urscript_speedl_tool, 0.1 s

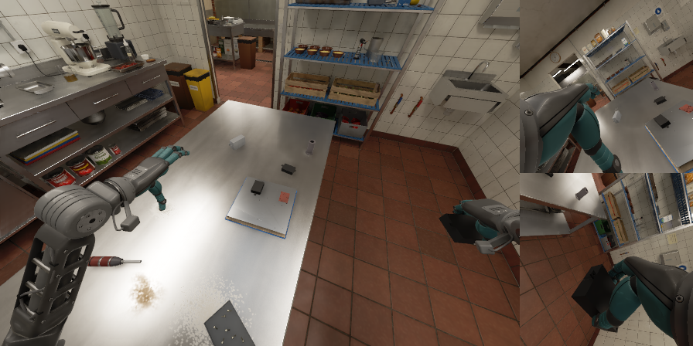R 585 453 212, 50 87 -5, 10 0 100, 68, tips 15 6 124, 23 88 125, 6 88 125, -10 44 56. L -240 383 327, 17 87 46, -30 50 -82, 96, tips 15 36 107, 21 -130 107, 4 -130 108, -12 -131 104. Base. Head 0 47. Camera 1489, 0 73 68, 100 0 0

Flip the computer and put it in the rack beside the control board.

speedl(in_tool([0.000, 0.000, 0.000, 0.00, 0.00, 0.00]), a=5) # right
rq_move(118) # right
set_thumb([0.020, 0.121, -0.050]) # right
set_index([0.000, -0.060, -0.020]) # right
set_middle([0.000, -0.060, -0.020]) # right
set_ring([0.000, 0.000, 0.000]) # right
speedl(in_tool([0.000, 0.000, 0.000, 0.00, 0.00, 0.00]), a=5) # left
rq_move(0) # left
set_thumb([0.000, 0.000, 0.000]) # left
set_index([0.000, 0.000, 0.000]) # left
set_middle([0.000, 0.000, 0.000]) # left
set_ring([0.000, 0.000, 0.000]) # left
set_base([0.000, 0.000, 0.00])
set_head([0.00, 0.00])
